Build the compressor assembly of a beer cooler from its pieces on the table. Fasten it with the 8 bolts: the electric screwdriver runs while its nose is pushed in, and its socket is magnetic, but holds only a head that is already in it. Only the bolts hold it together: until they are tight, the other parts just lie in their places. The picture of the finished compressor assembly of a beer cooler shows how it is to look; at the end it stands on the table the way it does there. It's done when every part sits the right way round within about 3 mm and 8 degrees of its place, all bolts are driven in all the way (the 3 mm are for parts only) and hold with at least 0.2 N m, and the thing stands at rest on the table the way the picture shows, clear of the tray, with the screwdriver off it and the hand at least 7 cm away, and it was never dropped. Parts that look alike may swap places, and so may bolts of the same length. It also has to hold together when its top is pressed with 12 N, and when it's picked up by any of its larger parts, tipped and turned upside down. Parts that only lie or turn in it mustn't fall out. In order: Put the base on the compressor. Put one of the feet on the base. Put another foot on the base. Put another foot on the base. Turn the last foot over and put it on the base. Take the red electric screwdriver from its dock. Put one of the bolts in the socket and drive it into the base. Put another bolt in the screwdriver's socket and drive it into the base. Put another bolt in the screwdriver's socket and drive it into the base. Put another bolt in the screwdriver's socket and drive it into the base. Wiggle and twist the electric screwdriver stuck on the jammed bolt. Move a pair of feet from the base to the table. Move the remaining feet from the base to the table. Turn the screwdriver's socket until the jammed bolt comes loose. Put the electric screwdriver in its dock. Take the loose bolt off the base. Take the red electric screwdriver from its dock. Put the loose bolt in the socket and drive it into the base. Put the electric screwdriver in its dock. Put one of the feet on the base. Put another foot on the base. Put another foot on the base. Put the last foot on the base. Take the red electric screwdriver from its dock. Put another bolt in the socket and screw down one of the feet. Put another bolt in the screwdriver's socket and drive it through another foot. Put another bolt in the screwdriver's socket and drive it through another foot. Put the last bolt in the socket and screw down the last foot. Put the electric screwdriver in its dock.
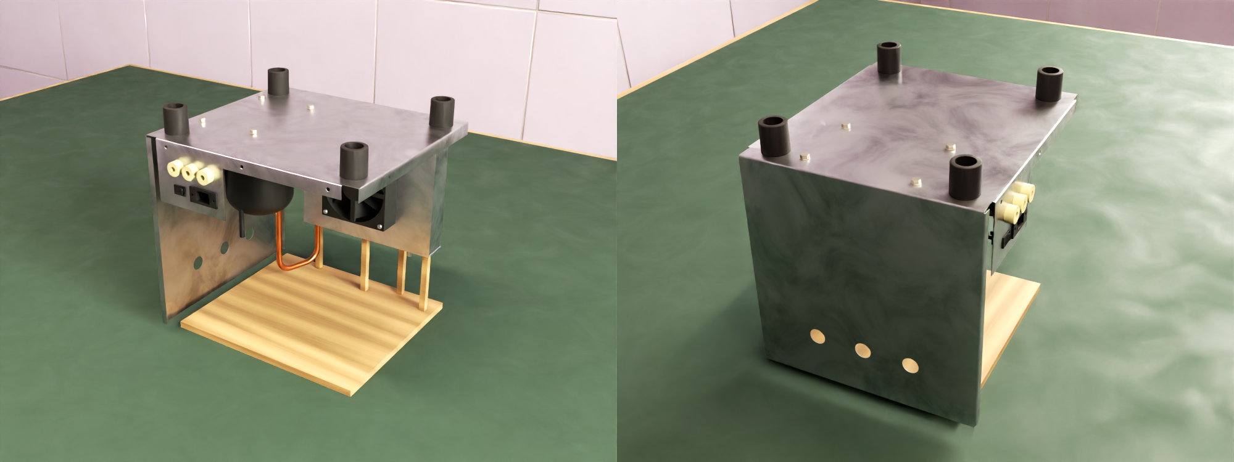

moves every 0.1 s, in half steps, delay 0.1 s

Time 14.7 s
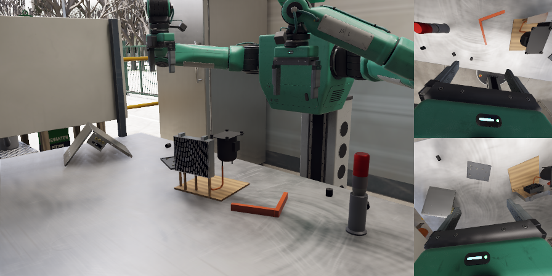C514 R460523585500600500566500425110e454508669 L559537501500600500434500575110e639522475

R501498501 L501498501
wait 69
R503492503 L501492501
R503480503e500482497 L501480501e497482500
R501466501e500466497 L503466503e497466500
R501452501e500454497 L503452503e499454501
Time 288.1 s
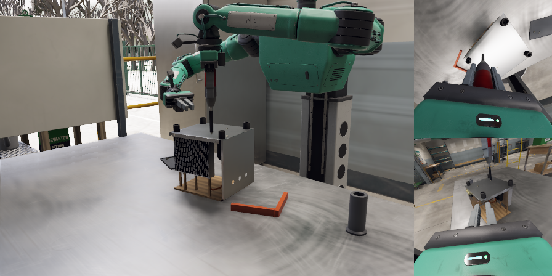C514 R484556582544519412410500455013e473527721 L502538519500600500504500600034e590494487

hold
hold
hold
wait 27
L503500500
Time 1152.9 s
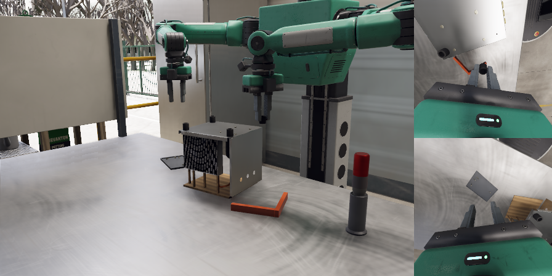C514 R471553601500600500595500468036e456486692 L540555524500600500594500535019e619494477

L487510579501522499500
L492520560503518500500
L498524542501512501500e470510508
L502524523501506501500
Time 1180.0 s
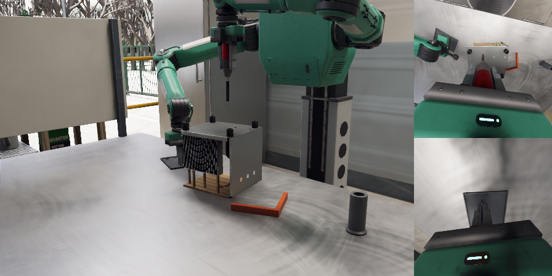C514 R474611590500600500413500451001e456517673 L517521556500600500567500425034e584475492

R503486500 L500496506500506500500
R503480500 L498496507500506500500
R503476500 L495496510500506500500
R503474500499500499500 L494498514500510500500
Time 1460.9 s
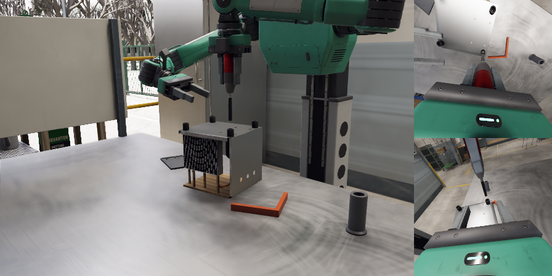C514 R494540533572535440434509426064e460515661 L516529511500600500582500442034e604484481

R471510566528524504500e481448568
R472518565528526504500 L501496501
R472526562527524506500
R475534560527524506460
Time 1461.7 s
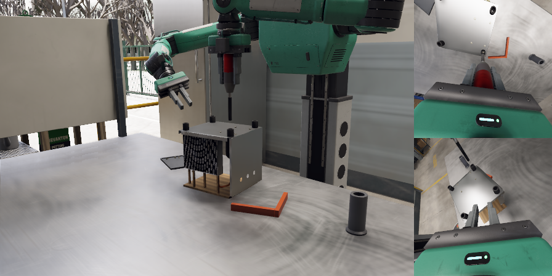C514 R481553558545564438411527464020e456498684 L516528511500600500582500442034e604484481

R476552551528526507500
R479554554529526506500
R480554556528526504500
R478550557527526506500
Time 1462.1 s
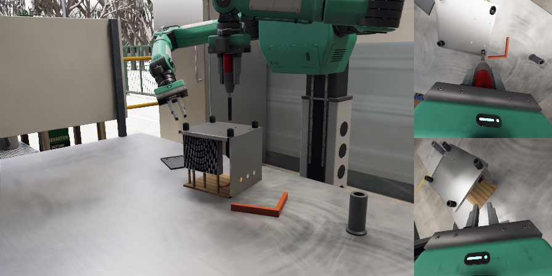C514 R476565569530578445405529488020e456492689 L516528512500600500582500442034e603484481

R477550555528524507500
R476550557529526506500
R478552557529526506500
R478552557529526506500e497496494
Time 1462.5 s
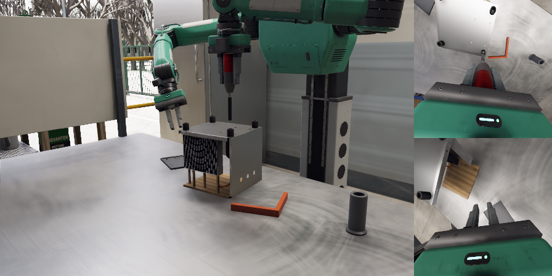C514 R470576582518589458404525512020e456491691 L516528512500600500582500442034e603484481

R478550557528526504500
R477546558527526506500
R477546561529526506500
R478546560529526506500
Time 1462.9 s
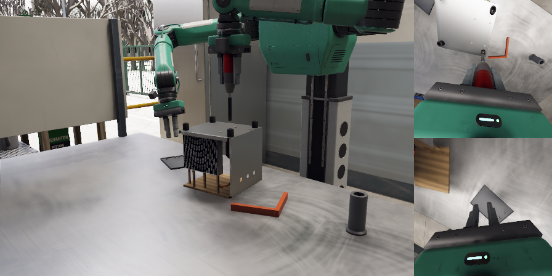C514 R465587594508596475408516535020e456491690 L516528511500600500582500442034e603484481

R480548556527524506500
R481550554525522504500e497510479
R486550545522518504500
R488548532517514504500
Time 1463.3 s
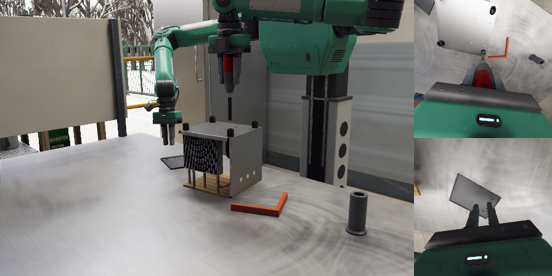C514 R460598606502600493415505553020e456493687 L516528512500600500582500442034e603484481

R495542521510510502500
R499532511504506502500
R503522506
R504512502
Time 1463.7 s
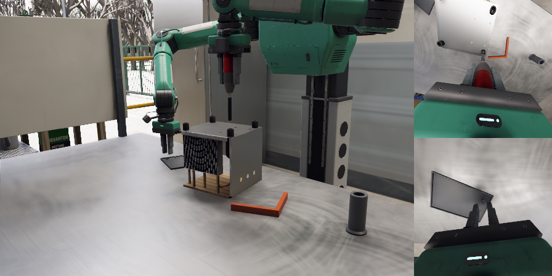C514 R459607610500600500419500558020e456497685 L516528512500600500582500442034e603484481

hold
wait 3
R501498501
hold
hold
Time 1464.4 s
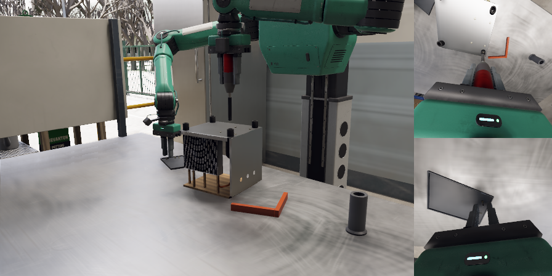C514 R459608610500600499419500558020e456497685 L516528512500600500582500442034e603484481

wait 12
R503498500501500501495
R501498499501502501500
R500498497500508500500
R499498496500512500500
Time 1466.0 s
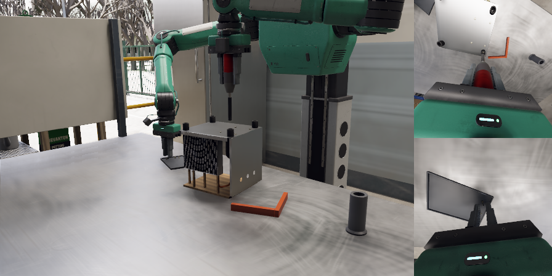C514 R459608609500600500420500560015e456498684 L516528511500600500582500442034e603484481

R497500494500512500500
R499504496500508500500
R501508499
R503508500
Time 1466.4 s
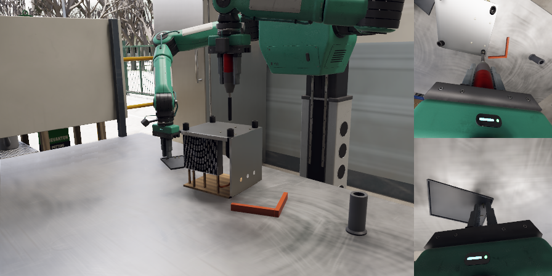C514 R458609608500600500424500565015e456499683 L516528511500600500582500442034e603484481

R503506500
hold
hold
R501498501501500501492
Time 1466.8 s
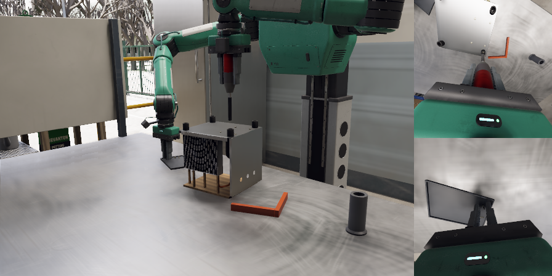C514 R458611608500600500424500565015e456499683 L516528512500600500582500442034e603484481

hold
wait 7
R504498499
R504498496
R509498492
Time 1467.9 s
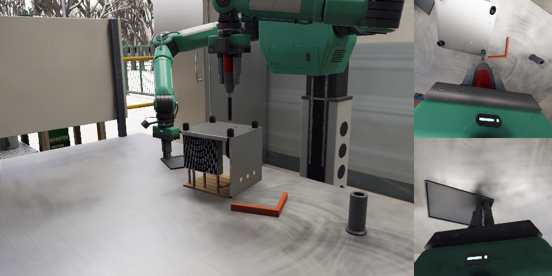C514 R458611608499600501424499565006e456499682 L516528512500600500582500442034e603484481

R511498488
R511498488
R508500491499500501507
hold
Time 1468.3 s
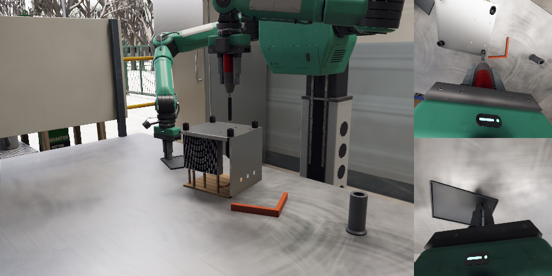C514 R460611606499600501424499565006e456500680 L516528511500600500582500442034e603484481

hold
hold
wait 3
R503494500
R503488500500500500507e497492494
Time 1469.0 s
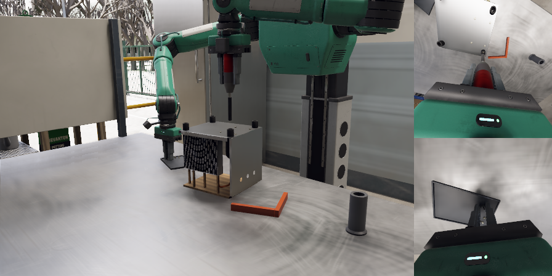C514 R460611605499600500424499565013e456500680 L516528511500600500582500442034e603484481

R504486504
R508490509
R511494512
R511498512
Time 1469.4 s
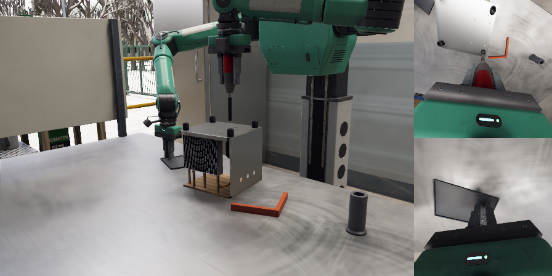C514 R461609607499600500424499565020e455498682 L516528511500600500582500442034e603484481

R508500509
hold
hold
hold
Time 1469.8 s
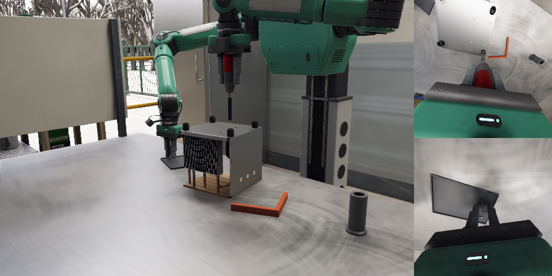C514 R462609608499600500424499565020e456499683 L516528511500600500582500442034e603484481

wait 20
R503498500500500500493
R501498501500496500500
R500500500499492499500
R500504500499492499500
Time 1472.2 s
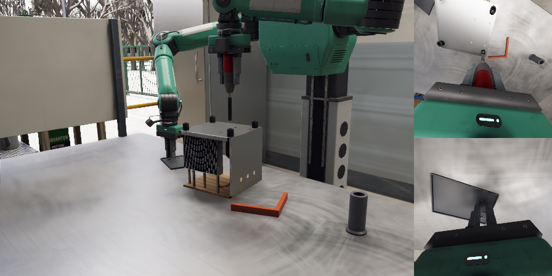C514 R462609608500600500422500563013e456499683 L516528511500600500582500442034e603484481

R501508501500492500500
R503510503
R501508501
hold
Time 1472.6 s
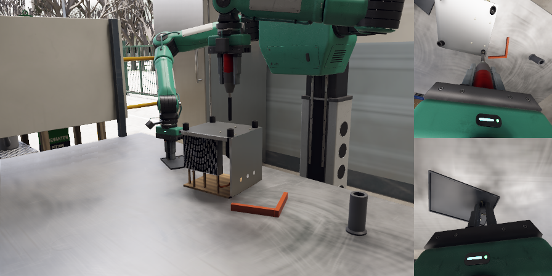C514 R462611608500600500420500560013e456500682 L516528511500600500582500442034e603484481

hold
R503500500500500500487
hold
hold
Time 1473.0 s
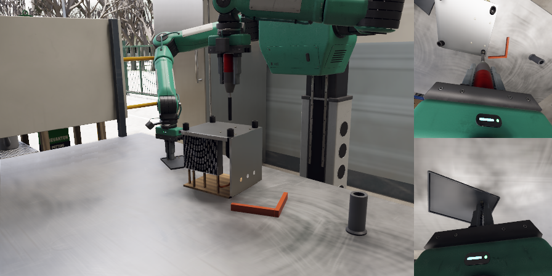C514 R462611608500600500420500560002e456500682 L516528512500600500582500442034e603484481

hold
hold
R503494500 L501496504
R503490500 L500496508500498500500
R503482500 L498494513
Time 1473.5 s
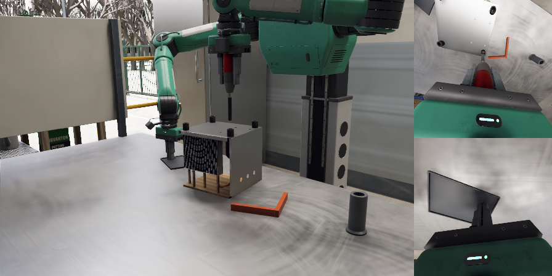C514 R462611608500600500420500560001e456499682 L516528512500600500582500442034e603484481

R503478500 L499494514500498500500
R503474500497498500500 L499494520500496500500
R504474499 L496496525500494500500
R507476496492494500500 L493494531500494500500
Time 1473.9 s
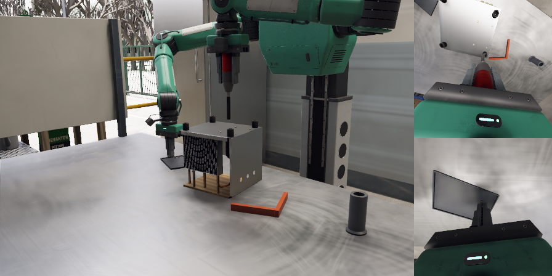C514 R462607608500600499419501559001e456497685 L515528515500600500583500445034e600484482

R510478491486490499500 L492494534500494500500
R516476488480486499500e503488521 L492492536501492501500
R519472483476482500500 L492492539501492501500
R521468481473480500500 L491492541500490500500
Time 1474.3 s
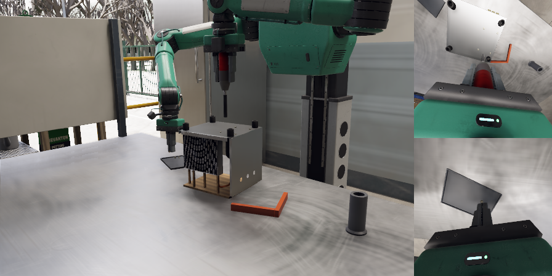C514 R464602605501599487415508552001e456494690 L512527523500600501586500449034e596483484

R522468480472478498500 L488494543500490500500
R522466480472478498500 L485492546499490501500
R524466479469478498500 L486492545500490500500
R524464479469478498500 L489492545500490500500
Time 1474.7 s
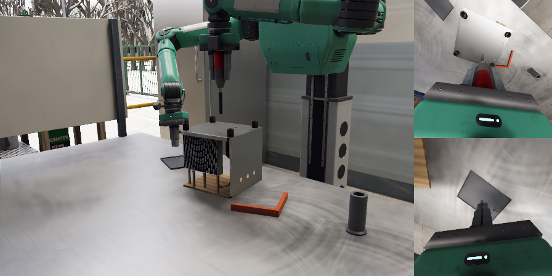C514 R469595601505594468408517535001e459493699 L509526532500600500590500456034e589483487

R522464480470478500500 L490492546500490500500
R527466479472478498500 L490492546500490500500
R527468479470478497500 L490492546501490501500
R524466479469478498500 L489490548501490501500
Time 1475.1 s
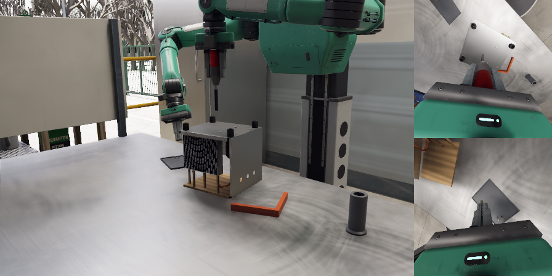C514 R473588596513585449404524514001e460493704 L506525542501600500593499463034e582483491

R524464481469478498500 L489490548500490500500
R527464482470476500500 L487492549500490500500
R528464480470476500500 L487492549500490500500
R528462480469476498500 L488492546500490500500
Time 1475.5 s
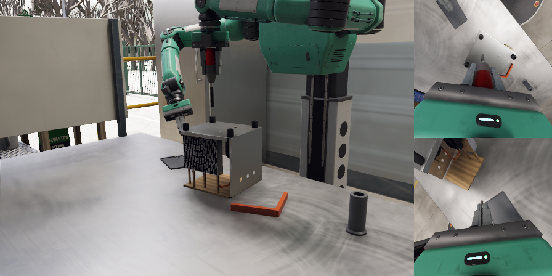C514 R478581592524572435404525492001e462494709 L503524553500600500595500470034e575482496

R529462482469478498500 L489490545500490500500
R526462484469478498500 L490490546501490501500
R528460483467476500500 L492490548500490503500
R528460483469478501500 L492492545499492501500
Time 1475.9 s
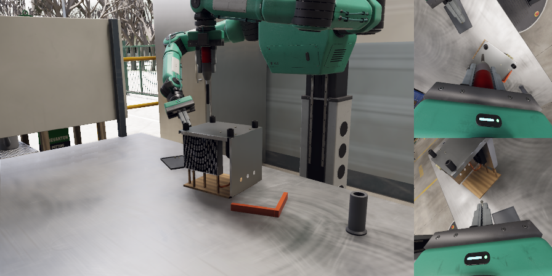C514 R483573589537556425407522471001e466502713 L500523563500600501597500477034e568481502

R528462483470478500500 L491494543500492500500
R526462484469476498500 L489492542500490500500
R526462484469476498500 L489492542500490500500
R526462487470478500500 L492494539500492500500
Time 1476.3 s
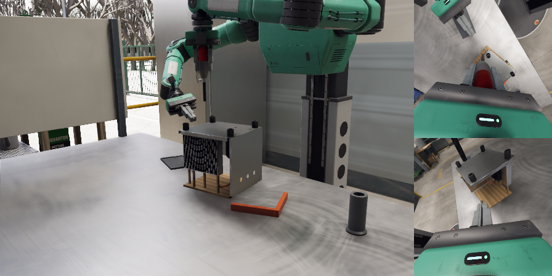C514 R488565585550538422414514451001e469510714 L497522572500600500599500484034e562480508

R526464487472480498500 L494496535501492501500
R522470488475482499500 L496496528501494501500
R519476488479484500500 L497498524500496500500
R515482492487488501500 L497498521500496500500
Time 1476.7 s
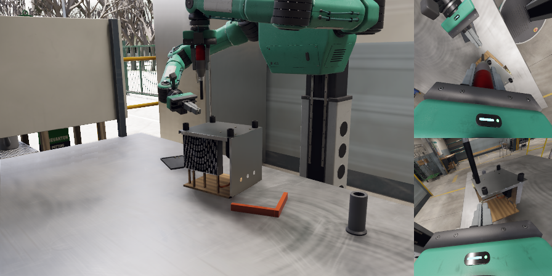C514 R493559583562522424422503437001e470516711 L495522579500600500599500489034e558479513

R509488495492494500500 L498496518500496500500
R506492497 L499496511
L503498506501498501500
L504500504
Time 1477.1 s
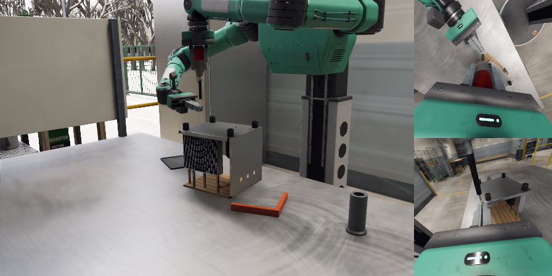C514 R494557582565518426425500434001e470517710 L494522582500600500600500492034e557479515

L503500503
R503500500500498500500
hold
R503498500
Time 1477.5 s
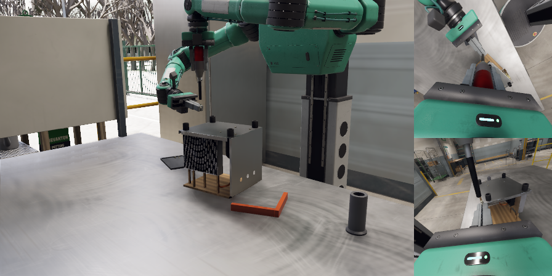C514 R494557582565518426425500434001e470518710 L494523583500600501600500492034e556480515

hold
hold
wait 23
L504504496
L505514490
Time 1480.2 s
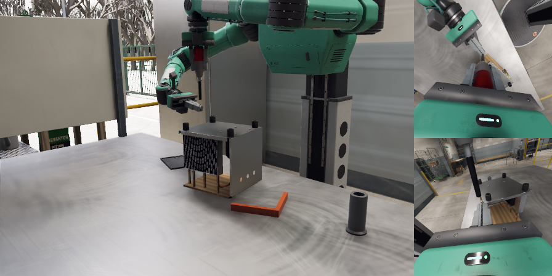C514 R494557582565518426425500433001e470517710 L494523583500600501600500492034e557480515

L505516493
L504512496
L503506497499514499500
L501502499499530499500
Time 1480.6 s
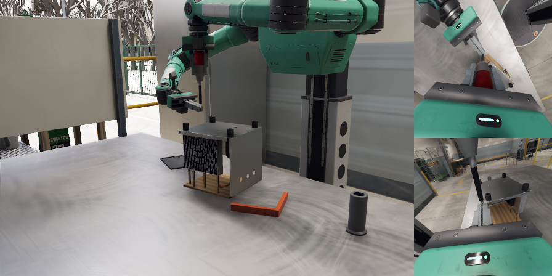C514 R494557582565518426425500434001e470517710 L494527582500600500599500488034e557482514

L503500500499538501500
R503496500 L506500497500538503500
L507498499500538500500
L505498503500538500500
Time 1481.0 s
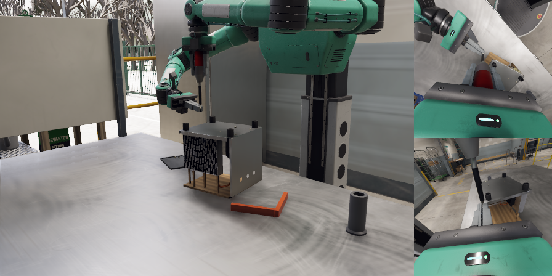C514 R494557582565518427425500434001e470517710 L494527581500600500592500461034e557482514

L503500506500538500500
L500500506500538500500
L500500503500538500500
L500498497500538500500
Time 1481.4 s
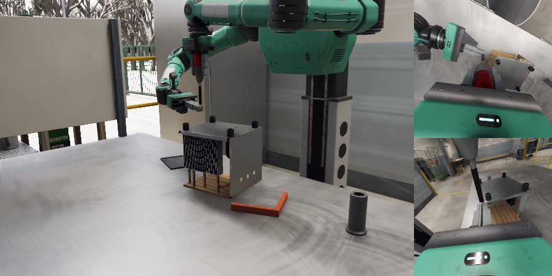C514 R494557582565518426425500434001e470517710 L494527582501600500577499436034e557481515

L502498496501538501500
L504498496501538501500
L506498497500538503500
L506498500499538501500
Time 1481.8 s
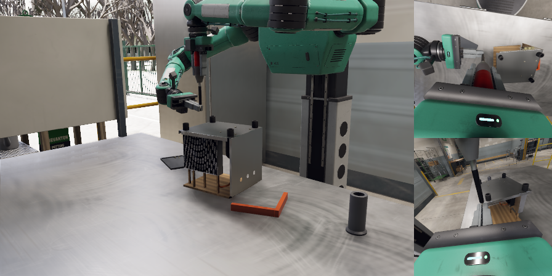C514 R494557582565518426425500434001e470517710 L494527582500600501555500417034e557481514

L504498502499538501500
L501498501500538500500
L501496501500538500500
L501496501500538500500
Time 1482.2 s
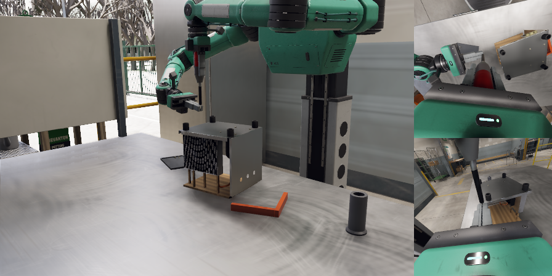C514 R494557582565518426425500434001e470517710 L494527582501600500529500404034e557481514

L503496500501538501500
L503496500501538501500
L503496500501538501500
L501496501501538501500
